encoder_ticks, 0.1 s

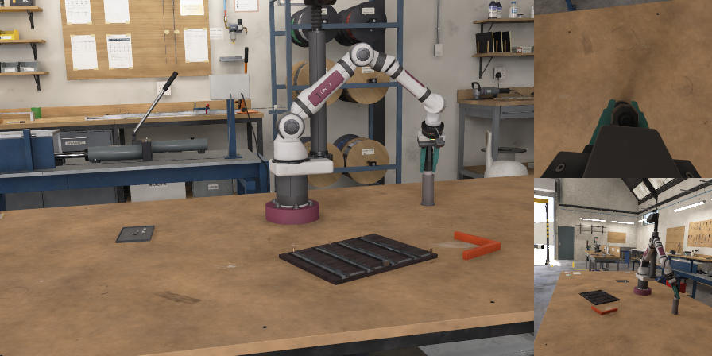R joints -83 41 89 17 60 -119, -47 478 122, -41 12 -90, 26 96 1, 27. Camera 1698 -378 447, -97 17 -18, 18 98 -3
1102,2511,3060,2238,2728,696,27

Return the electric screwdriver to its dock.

1102,2511,3059,2237,2730,696,0
